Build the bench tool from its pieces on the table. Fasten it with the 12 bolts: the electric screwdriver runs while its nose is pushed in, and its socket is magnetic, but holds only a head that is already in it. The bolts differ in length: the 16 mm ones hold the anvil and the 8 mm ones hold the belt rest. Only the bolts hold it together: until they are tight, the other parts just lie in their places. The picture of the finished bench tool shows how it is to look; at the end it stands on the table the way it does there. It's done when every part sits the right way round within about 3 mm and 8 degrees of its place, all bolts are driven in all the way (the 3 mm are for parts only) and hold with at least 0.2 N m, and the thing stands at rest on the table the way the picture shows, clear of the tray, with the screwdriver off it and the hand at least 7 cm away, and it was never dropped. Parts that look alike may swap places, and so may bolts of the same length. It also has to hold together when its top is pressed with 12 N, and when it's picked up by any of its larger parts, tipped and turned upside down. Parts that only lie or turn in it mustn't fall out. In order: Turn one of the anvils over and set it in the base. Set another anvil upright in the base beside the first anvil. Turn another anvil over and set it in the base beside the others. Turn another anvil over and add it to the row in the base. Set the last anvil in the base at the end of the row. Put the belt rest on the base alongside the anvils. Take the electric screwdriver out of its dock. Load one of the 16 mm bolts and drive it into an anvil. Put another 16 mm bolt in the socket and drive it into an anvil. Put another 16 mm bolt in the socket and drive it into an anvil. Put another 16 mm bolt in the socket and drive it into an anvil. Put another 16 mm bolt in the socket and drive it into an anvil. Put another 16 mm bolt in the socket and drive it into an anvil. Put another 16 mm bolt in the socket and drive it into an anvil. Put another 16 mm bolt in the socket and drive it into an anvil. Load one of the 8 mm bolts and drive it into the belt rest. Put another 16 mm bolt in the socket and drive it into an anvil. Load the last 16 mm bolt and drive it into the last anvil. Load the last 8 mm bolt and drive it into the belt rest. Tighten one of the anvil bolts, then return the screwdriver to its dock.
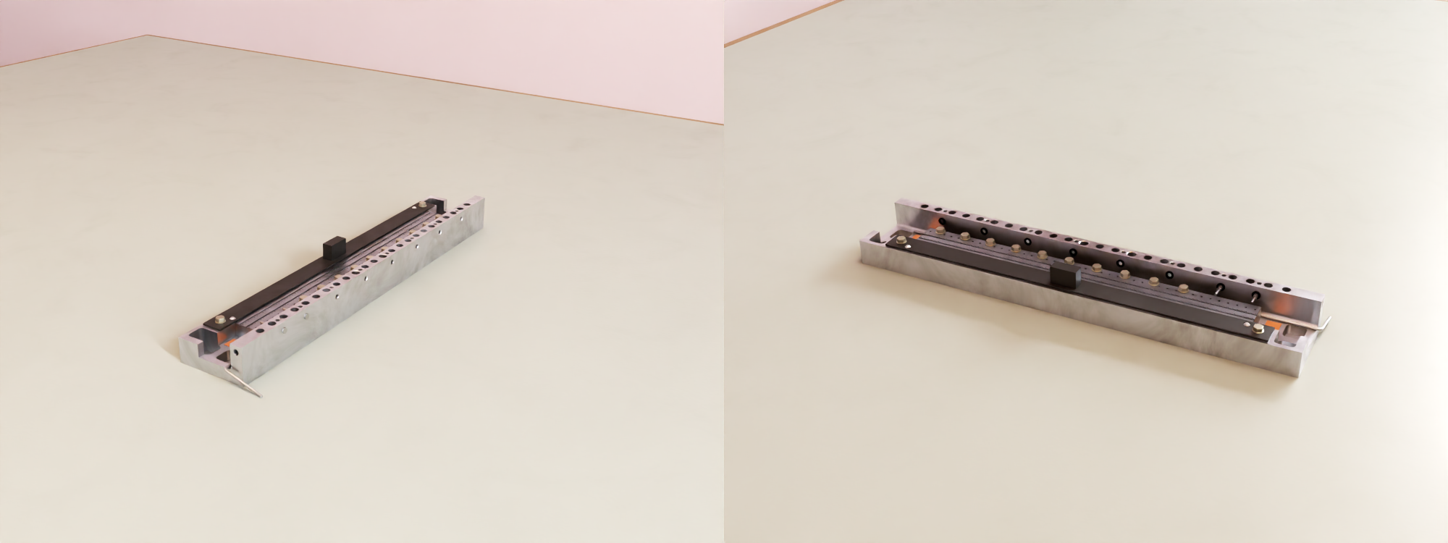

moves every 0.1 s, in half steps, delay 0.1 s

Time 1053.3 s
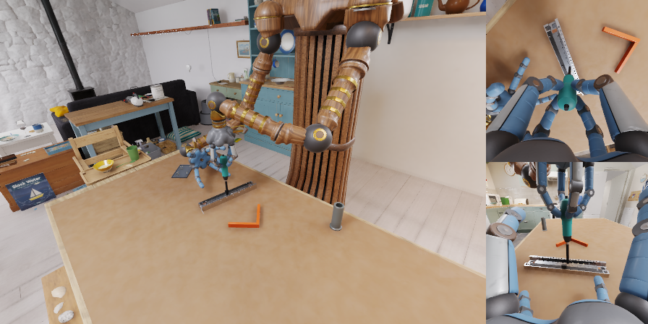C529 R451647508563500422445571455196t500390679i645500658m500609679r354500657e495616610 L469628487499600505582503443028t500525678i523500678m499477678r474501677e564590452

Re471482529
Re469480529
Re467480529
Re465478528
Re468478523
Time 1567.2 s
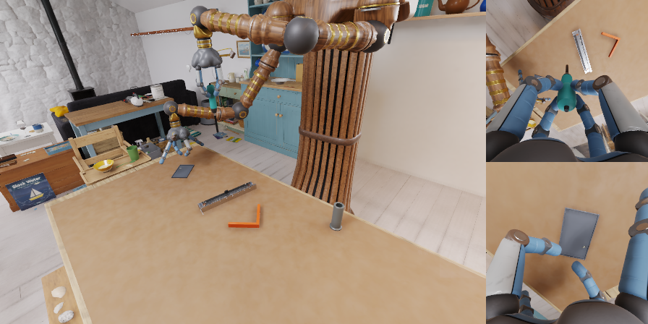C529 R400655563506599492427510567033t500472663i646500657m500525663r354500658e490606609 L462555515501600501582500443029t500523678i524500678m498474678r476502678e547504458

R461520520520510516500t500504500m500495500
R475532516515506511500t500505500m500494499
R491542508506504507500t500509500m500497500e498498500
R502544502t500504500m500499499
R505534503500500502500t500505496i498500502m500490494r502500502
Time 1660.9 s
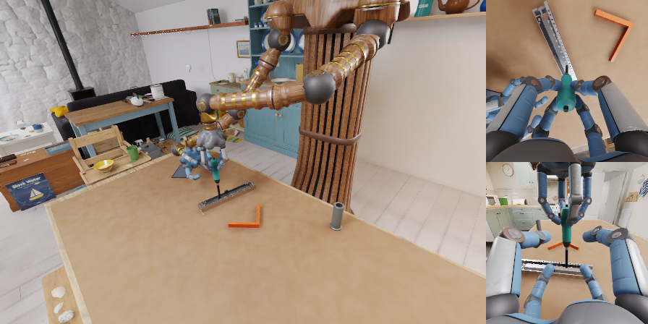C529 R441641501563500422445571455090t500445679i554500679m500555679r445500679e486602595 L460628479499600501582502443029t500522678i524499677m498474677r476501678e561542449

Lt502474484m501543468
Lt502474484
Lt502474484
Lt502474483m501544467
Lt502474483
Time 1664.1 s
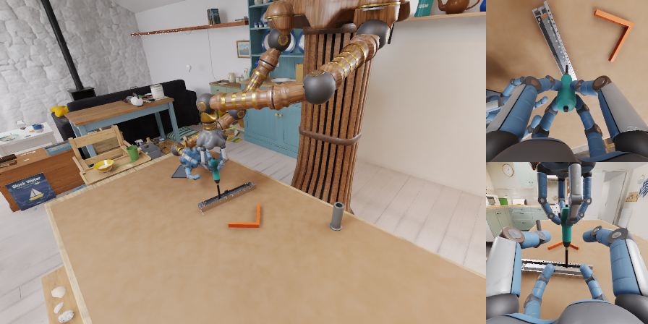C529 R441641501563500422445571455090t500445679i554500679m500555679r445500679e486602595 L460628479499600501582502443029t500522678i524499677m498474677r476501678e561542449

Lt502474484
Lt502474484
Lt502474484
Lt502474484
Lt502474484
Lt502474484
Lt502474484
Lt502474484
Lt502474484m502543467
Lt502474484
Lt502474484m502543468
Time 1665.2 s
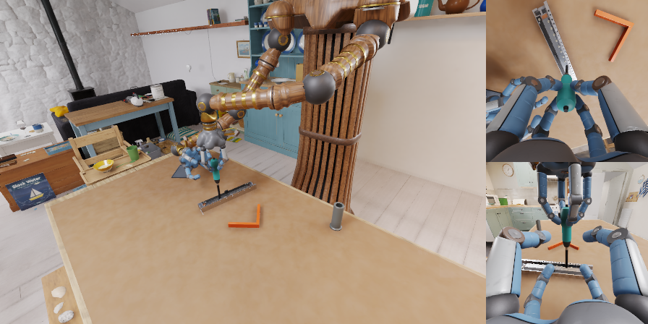C529 R441641501563500422445571455090t500445679i554500679m500555679r445500679e486602595 L460628479499600501582502443029t500522678i524499677m498474677r476501678e561542449

Lt502474484
Lt502474484
Lt502474484
Lt502474484
Lt502474484
Lt502474484
Lt502474484
Lt502474484
Lt502474484
Lt502474484i458497469
Lt502474484
Lt502474484
Lt502474484
Lt502474484
Lt502474484m501543468
Lt502474484
Lt502474484
Lt502474484i458497468
Lt502474484
Lt502474484
Lt502474484
Lt502474484
Lt502474484
Lt502474484
Lt502474484
Lt502474484
Lt502474484
Lt502474484
Lt502474484
Lt502474484
Lt502474484
Lt502474484
Lt502474484
Lt502474484
Lt502474484
Lt502474484
Lt502474484
Lt502474484
Lt502474484
Lt502474484
Lt502474484
Lt502474484
Lt502474484
Lt502474484
Lt502474484
Lt502474484
Lt502474484
Lt502474483
Lt502474483
Lt502474484
Lt502474484
Lt502474484
Lt502474484
Lt502474483
R504498499t500502500i498500500m500498500r502500500 Lt502474483
R512500489t500503499i495500499m500496499r504500499 Lt502474484
R524504477t500510497i485500496m500485496r515500496 Lt502474484
R535508464t500520494i472500490m500472491r528500491 Lt502474484
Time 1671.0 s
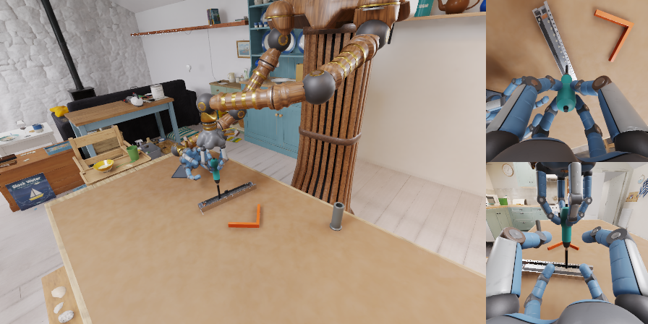C529 R442641500563500422445571455085t500448678i551500678m500552678r448500678e487602595 L460628479499600501582502443029t500522678i524499677m498474677r476501678e561542449

R540508457t500524492i467500487m500467487r533500487 Lt502474483
R540508457t500524491i468500486m500468486r532500486 Lt502474484
R538506459t500517494i479500491m500478491r521500491 Lt502474484
R533502462500500500500t500483509i526500513m500525513r475500513 Lt502474484
R531500465 Lt502474483
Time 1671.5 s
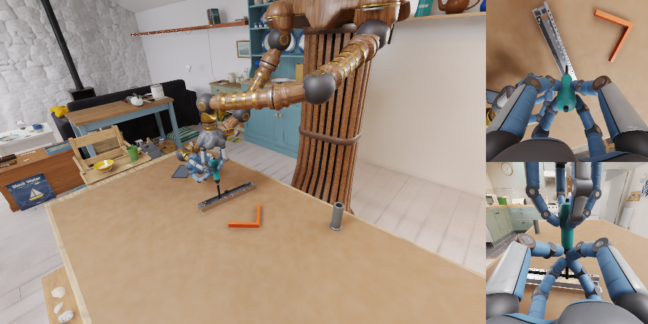C529 R452644489563500422445571455013t500479668i512499664m500512664r488500664e492605591 L460628479499600501582502443029t500522678i524499677m498474677r476501678e561542449

R530500467 Lt502474484
R528498469 Lt502474484
R522496477 Lt502474484
R517496484 Lt502474483
Lt502474483
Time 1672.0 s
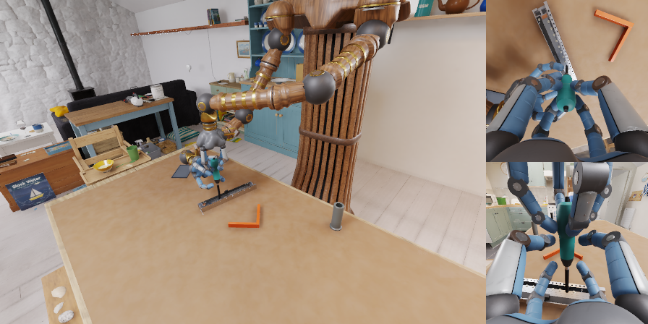C529 R458644481563500423445571455068t500456679i544500679m500543679r456500679e496607588 L460628479499600501582502443029t500522678i524499677m498474677r476501678e561542449

Lt502474484
R502498502 Lt502474484
Lt502474484
Lt502474483
Rt500502500i498500500m500498500r502500500 Lt502474483
Rt500505500i495500500m500495500r505500500 Lt502474484
Rt500505500i494500500m500494500r505500500 Lt502474484
Rt500505500i494500500m500494500r506500500 Lt502474484
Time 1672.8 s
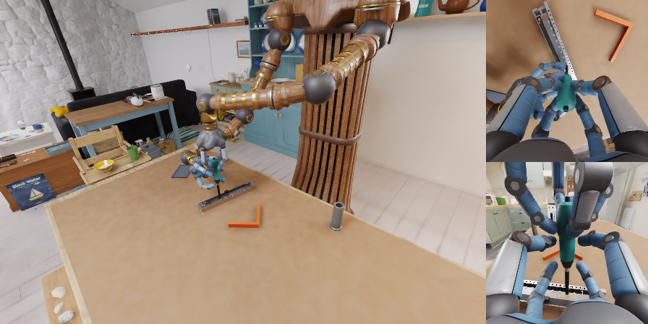C529 R459644480563500422445571455062t500459679i541500679m500541679r459500679e497607588 L460628479499600501582502443029t500522678i524499677m498474677r476501678e561542449

Rt500505500i494500500m500494500r506500500 Lt502474483
Rt500505500i494500500m500494500r506500500 Lt502474483
Rt500505500i494500500m500494500r506500500 Lt502474483
Rt500505500i498500500m500494500r506500500 Lt502474484
Rt500501500m500494500r506500500 L504502499t502474484
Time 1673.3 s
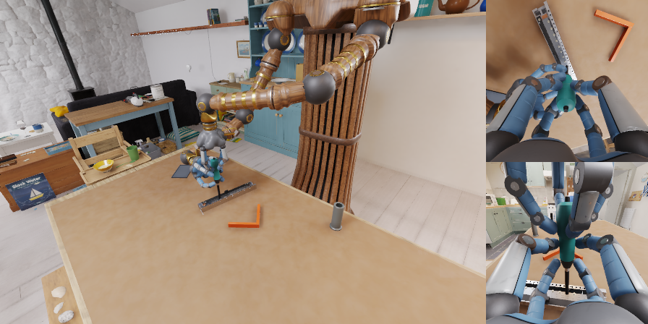C529 R459644480563500422445571455046t500466679i534500680m500532679r468500679e497607588 L460628479499600501582502443029t500522678i524499677m498474677r476501678e561542449

Ri500500499m500494500r506500500 Lt502474484i458498468
R504498499m500499499r506500499 L502500502t502474484i458498469
Rt500511496i485500494m500486494r513500494 L502500502t502474484
Rt500523489i468500484m499470483r528501483 Lt502474483
Rt500532481i455500471m499457470r542501470 Lt502474484
Rt500531481i456498471m499456468r542501469 Lt502474483
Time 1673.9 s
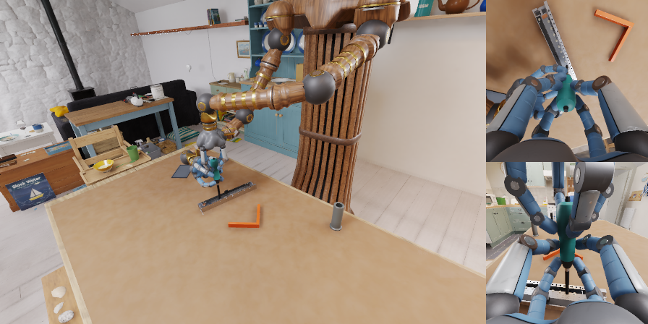C529 R459644480563500422445571455039t500470679i532501678m501528679r473499679e497607588 L460628479499600501582502443029t500522678i524499677m498474677r476501678e560542449

Rm498457469 Lt502474484m502543468
Ri459495473r540502471 Lt502474484
Lt502474484
Rm497457470r540503471 Lt502474484
R502498502 Lt502474484
R502502502i459494473m496457469 Lt502474484
R502504502 L504504499t502474484
R500506502r540504471 L504502499t502474484
R500508502i459494473 Lt502474484i458497469
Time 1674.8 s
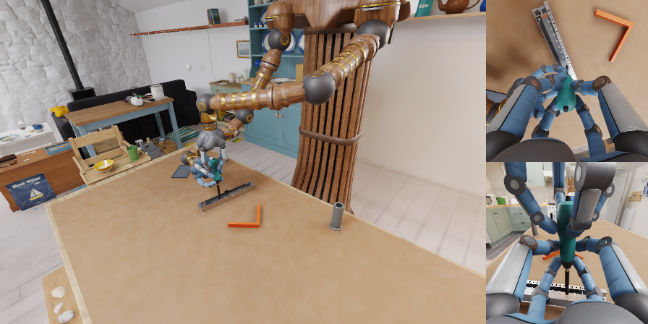C529 R459645480563500422445570455036t500471678i529502678m502526678r475499678e497607588 L460628479499600501582502443029t500522678i524499677m498474677r476501678e560542449

R502508502 L504500499t502474484i458498468
Ri459494472m495458470r539505472 L504500499t502474484
Ri459493472 L504502499t502474484
R500506502 Lt502474484
Rm494458470r539506472 Lt502474484
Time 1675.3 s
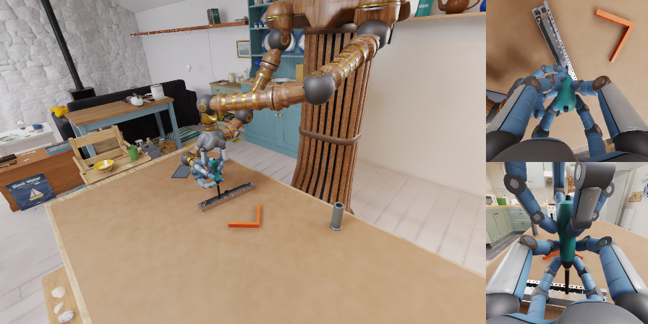C529 R459645480563499423445570455036t500471678i530502678m502526678r475498677e496606587 L460629479499600501582502443029t500522678i524498677m498474677r476501678e560543449

Rm494459470 L504502499t502474484
Lt502474484
Ri459493472 L504504499t502474484
Ri459492472m493459470r539507471 Lt502474484
R502508502 Lt502474484
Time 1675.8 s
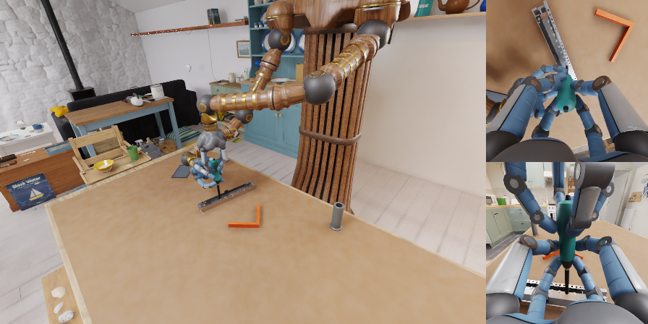C529 R459645480563499423445570455036t500470678i530502678m502525678r475498677e496606587 L460629479498600501582502443029t500522678i524498677m498474677r476501678e560543449

Lt502474484
Rr539508472 Lt502474484
R501506504i459492472 Lt502474484
Rm492459470r539509472 Lt502474484
Ri459491472 Lt502474484i458498469
Lt502474484
Re509502476 Lt502474484e516626548
R502506502i459490472 Lt502474484
L507504496t500471480i459502470m502542470r543499468
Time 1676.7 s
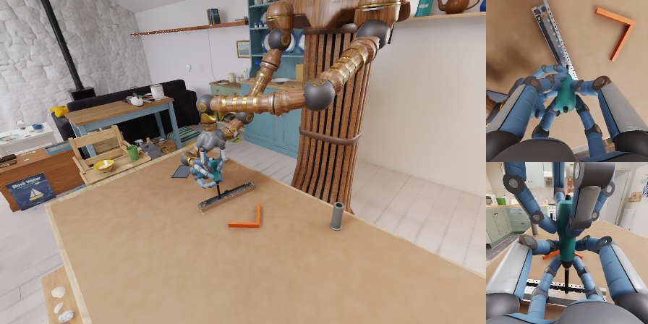C529 R459646480563499422445570455036t500470678i530501678m502525678r475498677e497607585 L459629479498600501581502442029t500522678i524498677m498474678r476501678e561549451

Rt501531481m491459470r539510472
Rt501531481 Li459501470m502542471
Rt501531481i459489472
Rt501531481r539511472 Lt500471481
Rt501531481
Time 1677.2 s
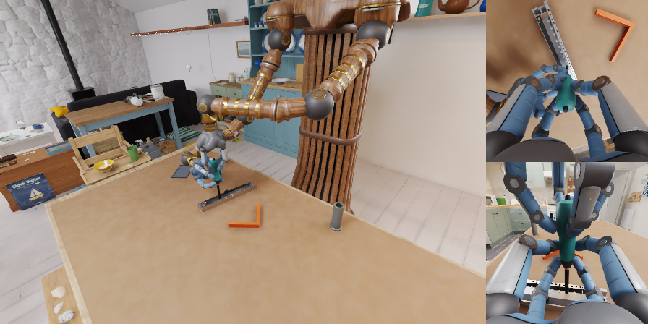C529 R459646480563499422445570455036t500470678i530501678m502525678r475498677e498607584 L460629479498600501582502443028t500522677i524499677m498474677r476501678e563559454

Rt501531481
Rt501531481m490460470 Li459500470
Rt501531481i459488472
Rt501531481r539512472
Rt501531481
